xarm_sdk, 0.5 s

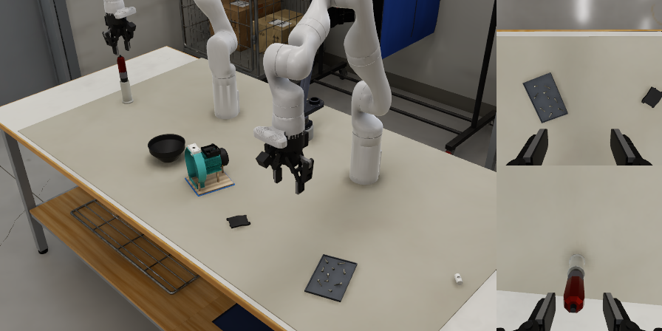R 263 -694 247, -1 0 -100, 100 10 -1, 49. L 542 439 281, 0 0 -100, 0 -100 0, 63. Camera 1416 1238 1095, -57 -61 -54, -71 70 -4
right.set_servo_cartesian([262.7, -693.8, 246.6, -179.6, 0.1, 95.6])
right.set_gripper_position(488)
left.set_servo_cartesian([541.7, 439.3, 281.1, -179.9, 0.1, -0.1])
left.set_gripper_position(629)

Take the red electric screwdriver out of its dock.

right.set_servo_cartesian([252.3, -718.1, 244.6, -179.9, 0.0, 93.2])
right.set_gripper_position(528)
left.set_servo_cartesian([541.9, 439.3, 281.4, -179.9, 0.1, -0.1])
